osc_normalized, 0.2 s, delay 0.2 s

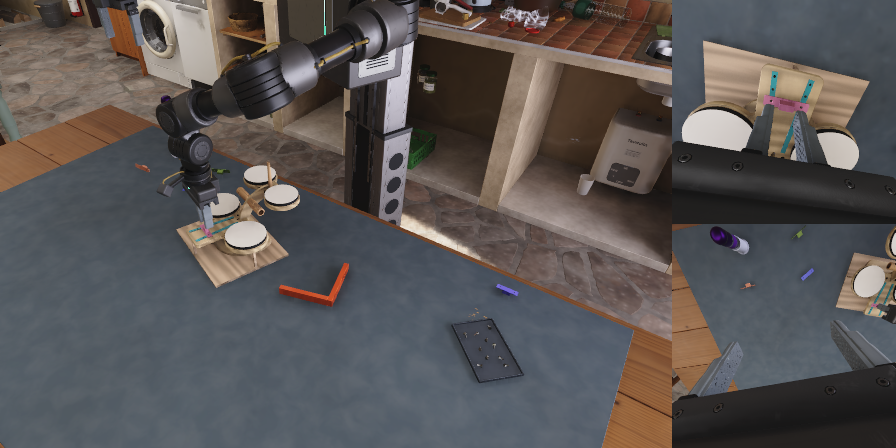R 545 -222 459, -1 -1 -100, -40 92 0, 103. L 537 143 104, 0 0 -100, 2 -100 0, 24. Camera 788 1087 823, -44 -65 -62, -83 56 0

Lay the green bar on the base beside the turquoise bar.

[-0.094, 0.007, -0.204, -0.006, 0.032, 0.494, -0.75, -0.059, 0.224, 0.137, 0.003, 0.011, 0.053, 0.31]
